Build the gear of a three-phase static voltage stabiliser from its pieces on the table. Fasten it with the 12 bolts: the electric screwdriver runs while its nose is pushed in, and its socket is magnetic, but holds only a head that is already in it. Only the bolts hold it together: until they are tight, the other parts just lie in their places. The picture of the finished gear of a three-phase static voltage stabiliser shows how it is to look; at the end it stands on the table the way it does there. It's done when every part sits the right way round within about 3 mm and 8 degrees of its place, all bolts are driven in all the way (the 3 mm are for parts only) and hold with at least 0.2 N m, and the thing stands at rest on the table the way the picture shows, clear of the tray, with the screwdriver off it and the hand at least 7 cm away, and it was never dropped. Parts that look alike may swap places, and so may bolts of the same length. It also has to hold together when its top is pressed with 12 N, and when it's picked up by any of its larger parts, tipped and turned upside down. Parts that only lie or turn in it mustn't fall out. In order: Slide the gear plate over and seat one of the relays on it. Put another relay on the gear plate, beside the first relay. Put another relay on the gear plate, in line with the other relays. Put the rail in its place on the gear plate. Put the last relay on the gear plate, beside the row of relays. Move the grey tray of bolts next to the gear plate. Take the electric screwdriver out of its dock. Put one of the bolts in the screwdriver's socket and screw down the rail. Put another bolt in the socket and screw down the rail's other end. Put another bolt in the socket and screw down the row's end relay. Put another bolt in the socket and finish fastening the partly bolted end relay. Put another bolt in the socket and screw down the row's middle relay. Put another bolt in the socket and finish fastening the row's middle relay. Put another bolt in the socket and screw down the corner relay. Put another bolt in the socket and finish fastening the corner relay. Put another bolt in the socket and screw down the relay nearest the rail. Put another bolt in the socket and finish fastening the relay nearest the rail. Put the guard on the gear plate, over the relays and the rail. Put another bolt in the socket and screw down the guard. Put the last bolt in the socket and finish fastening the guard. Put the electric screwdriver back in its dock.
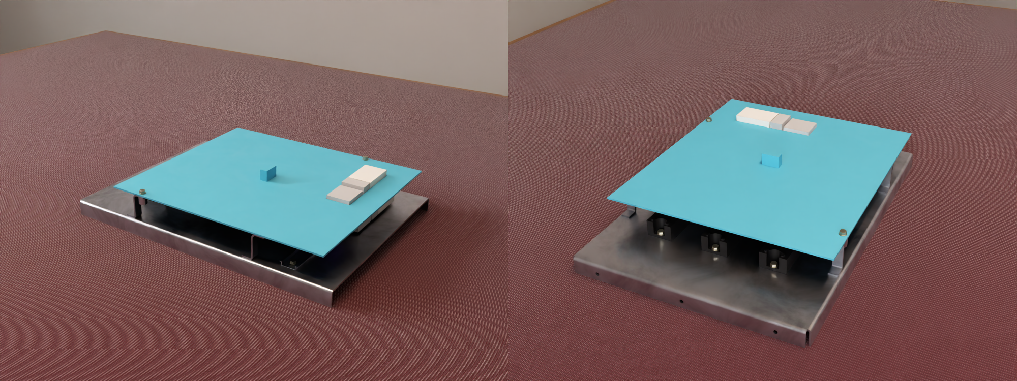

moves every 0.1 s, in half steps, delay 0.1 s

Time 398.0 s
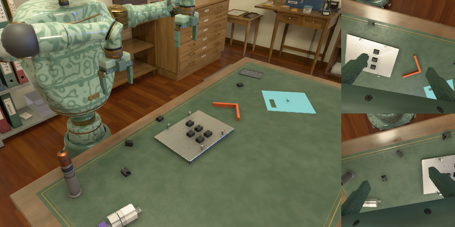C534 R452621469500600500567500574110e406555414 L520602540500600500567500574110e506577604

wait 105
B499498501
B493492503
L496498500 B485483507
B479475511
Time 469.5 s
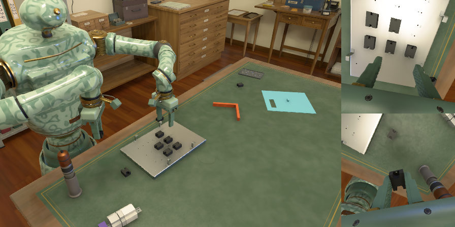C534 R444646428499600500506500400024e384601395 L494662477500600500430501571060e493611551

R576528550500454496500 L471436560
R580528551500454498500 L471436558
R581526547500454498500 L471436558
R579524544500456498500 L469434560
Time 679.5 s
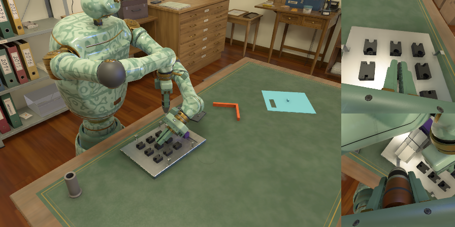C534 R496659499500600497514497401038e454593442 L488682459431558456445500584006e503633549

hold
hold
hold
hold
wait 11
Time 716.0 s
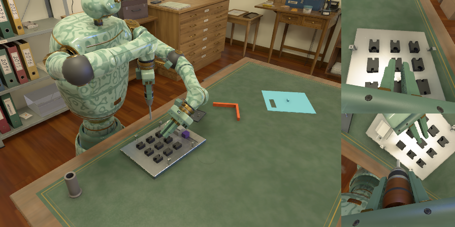C534 R476638479501600500514500401038e427582422 L495673464435564459452507587024e511625555

R438486425 L523490536490540451505
R436486425 L525492536492544449500
R436488427 L527492538494546449500
R435488431 L527490538498550452500
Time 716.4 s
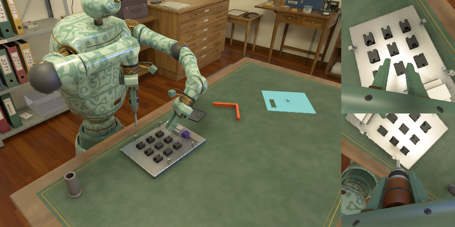C534 R462635463501600500514500401038e404584415 L501671472452583471487526596029e515614558

R443488441 L527490538502552454500
R459490457 L527490540504554456500
R476492472 L529490540507554458504
L529490542511554463500
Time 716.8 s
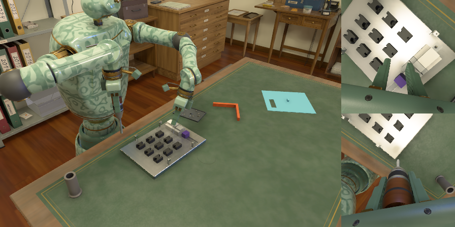C534 R452633451501600500514500401038e390587413 L507669480475596486534522591029e516603559

R496498498 L521492544513552467497
L503496542510542473500
L481502543508530479500
L452508546505516488500
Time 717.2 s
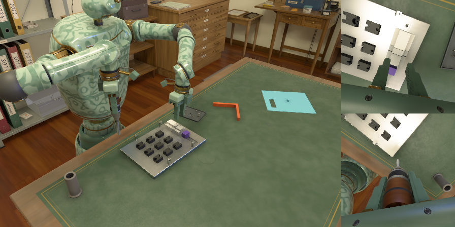C534 R451633450500600500514500401038e390587413 L510668489496600498567504574030e516594561

L434512547502506496500
L441520539
L458526527
R500496500 L479526512
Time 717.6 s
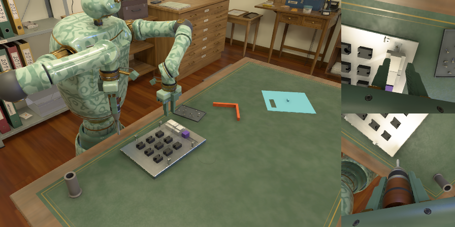C534 R451633450500600500514500401038e390588413 L498672499500600500571500570030e518594564

L494518504
L498508500
L498502500
hold
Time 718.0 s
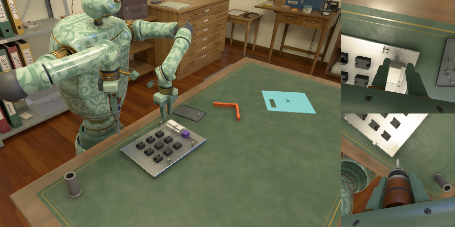C534 R451633450500600500514500401038e390587413 L497675499500600500571500571030e518596564

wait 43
L500498500500500500497
L500500500500504500507
L500502500500508500490
L500506500500514500500
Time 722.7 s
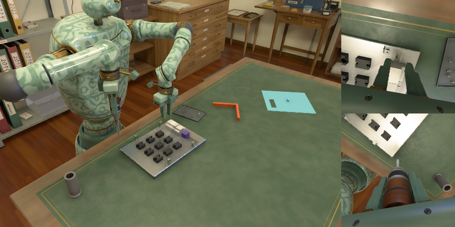C534 R451633450500600500514500401038e390587413 L497676499500600500572500569022e518596564

L498510500500522500495
L498514500500524500500
L500514502500518500500
L500516502500510500500
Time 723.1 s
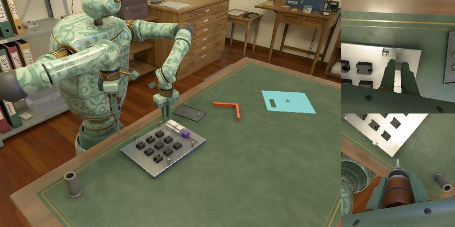C534 R451633450500600500514500401038e390587413 L497678499500600500582500557012e518597563

L500518502500504498500
L498518502
L498518502
L498514502
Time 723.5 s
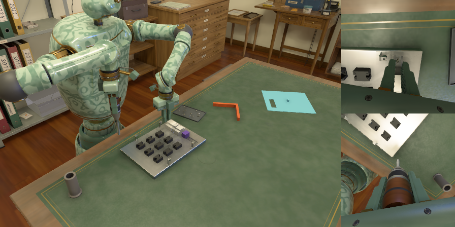C534 R451633450500600500514500401038e390587413 L497682499500600500584500554012e517600562

L498508500
hold
L500500500
hold
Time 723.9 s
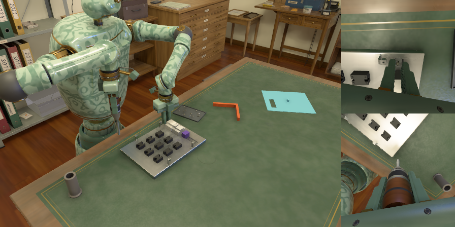C534 R451633450500600500514500401038e390587413 L497684499500600500584499555012e517600562

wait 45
L500504502
L500508502
L498508500
L498506500
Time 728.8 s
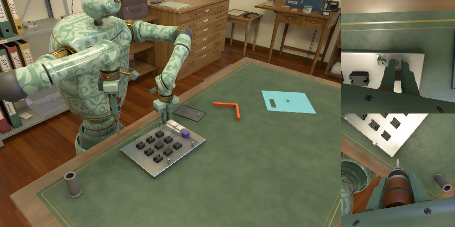C534 R451633450500600500514500401038e390587413 L497686499500600500584500555012e517601561

L498504502
L500504500
hold
L500502500
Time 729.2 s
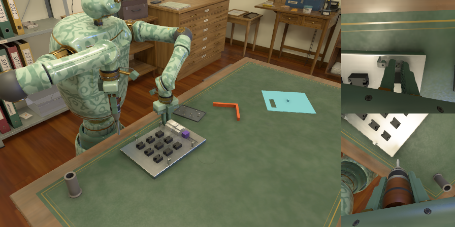C534 R451633450500600500514500401038e390587413 L497687499500600500584500555012e517602561

hold
L498502502
hold
L500498500
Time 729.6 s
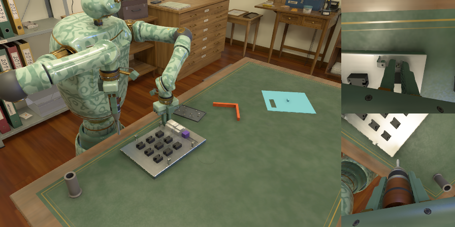C534 R451633450500600500514499401038e390587413 L497687499500600500584499555012e517602561

hold
hold
L498500502
hold
hold
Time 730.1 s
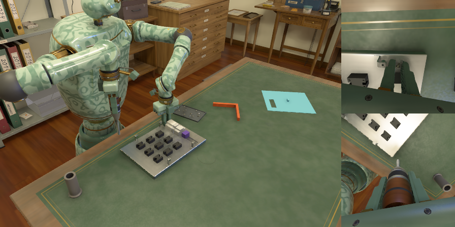C534 R451633450500600500514500401038e390587413 L497687499500600500584499555012e517602561

hold
hold
hold
L500498502500502502497
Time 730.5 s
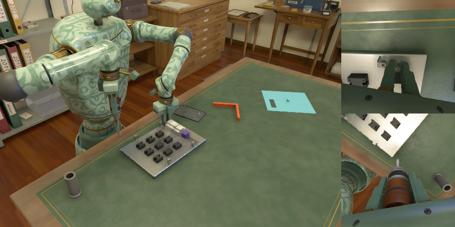C534 R451633450500600500514500401038e390587413 L497687499500600500584499555012e517602561

hold
L500498502500500500497
hold
hold
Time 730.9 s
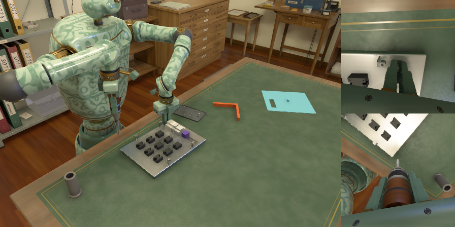C534 R451633450500600500514500401038e390587413 L497687499500600500584500554005e517602561

hold
hold
L498502500500500500508
hold
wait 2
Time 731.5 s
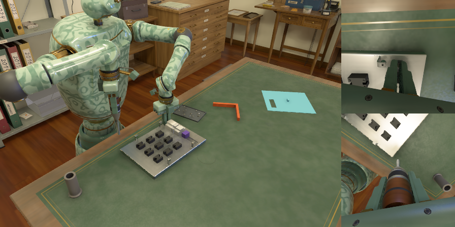C534 R451633450500600500514500401038e390587413 L497687499500600501584500554006e517602561

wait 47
L500500502
L500498502
L500496500
hold
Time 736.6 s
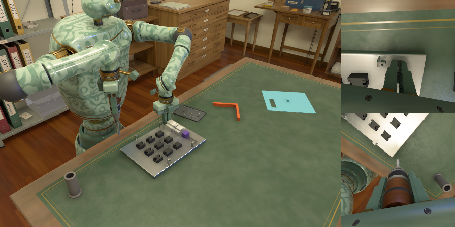C534 R451633450500600500514500401038e390587413 L497687499500600500584500554005e517602561

L500496500500500500508
hold
L500500502500500500508
hold
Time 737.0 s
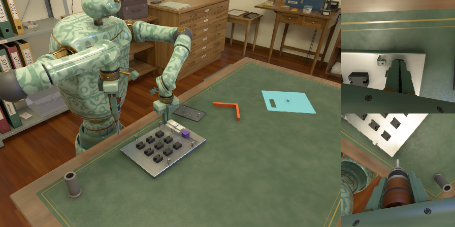C534 R451633450500600500514500401038e390587413 L497686499500600501584500554001e517602561

hold
hold
hold
hold
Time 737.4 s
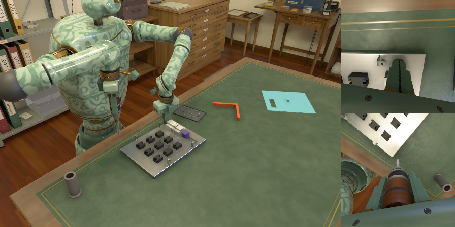C534 R451633450500600500514500401038e390587413 L497686499500600501584500554001e517602561

hold
hold
hold
hold
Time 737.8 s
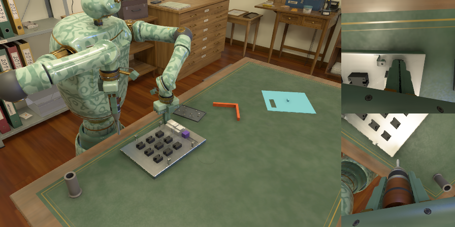C534 R451633450500600500514500401038e390587413 L497686499500600501584500554001e517602561

hold
hold
hold
hold
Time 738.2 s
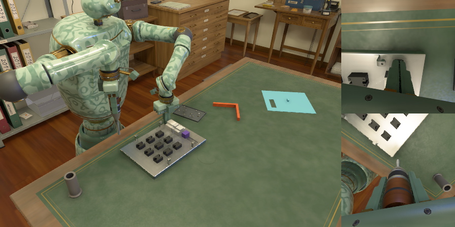C534 R451633450500600500514500401038e390587413 L497686499500600501584500554001e517602561

hold
hold
hold
hold
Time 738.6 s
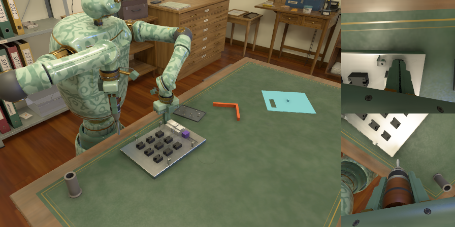C534 R451633450500600500514500401038e390587413 L497686499500600501584500554001e517602561

hold
hold
L498498500
hold
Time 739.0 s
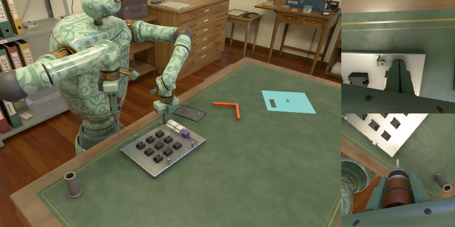C534 R451633450500600500514500401038e390587413 L497686499500600501584500554001e517602561

hold
hold
hold
hold
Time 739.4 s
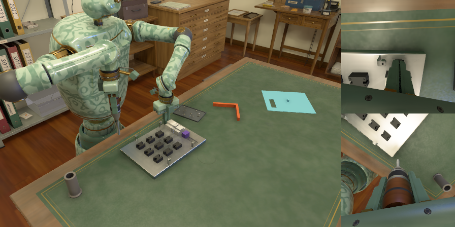C534 R451633450500600500514500401038e390587413 L497686499500600501584500554001e517602561

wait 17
L500500502500500500511
hold
hold
hold
L498498500
hold
hold
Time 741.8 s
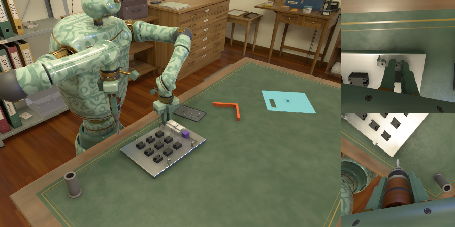C534 R451633450500600500514500401038e390587413 L497686499500600501584500554012e517602561

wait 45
L500498502500502500500
L500498502498512500500
L498498502498522500500
L498498502500518500500
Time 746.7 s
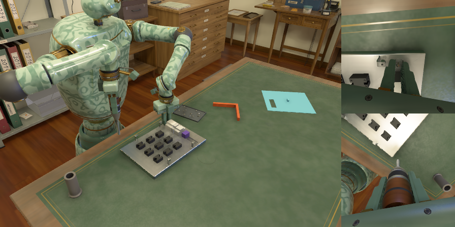C534 R451633450500600500514500401038e390587413 L497686499500600500589500547012e517601562

hold
hold
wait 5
L500500502
L500502502498500498500
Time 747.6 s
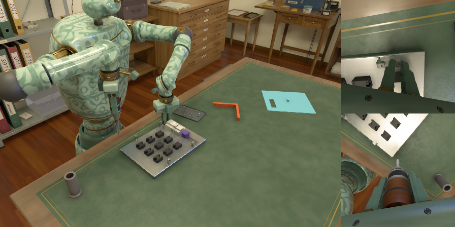C534 R451633450500600500514500401038e390587413 L497686499500600500590500544012e517601562

L500504502
hold
L500502502
L500502502
